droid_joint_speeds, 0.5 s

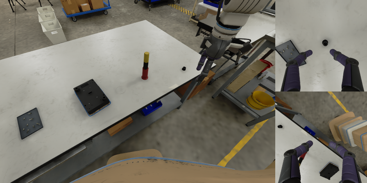R joints 137 36 -123 110 -74 31 6, 368 -288 280, 1 -1 -100, -88 47 -1, 46, tips 0 -32 146, 0 31 147. L joints 107 70 -132 52 -71 20 -7, 301 676 98, -1 0 -100, -18 98 0, 49, tips 0 33 146, 0 -33 147. Torso joints 487. Base. Head -8 54. Camera 92 -5 587, 58 -9 -81, -15 -99 0

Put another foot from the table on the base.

[0.00, 0.00, 0.00, 0.00, 0.00, 0.00, 0.00, 0.63, 0.000, 0.000, 0.000, 0.000, 0.000, 0.000, 0.01, 0.01, 0.01, 0.02, 0.00, -0.01, 0.01, 0.61, 0.000, 0.000, 0.000, 0.000, 0.000, 0.000, 0.000, -0.018, 0.041, -0.001, 0.00, 0.00]
